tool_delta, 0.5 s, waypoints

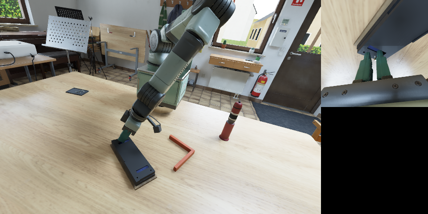R -102 410 456, -43 90 5, -11 0 -99, 14. Camera 458, 6 49 87, 99 -12 0

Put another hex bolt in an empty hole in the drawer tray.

R491500484500501500500
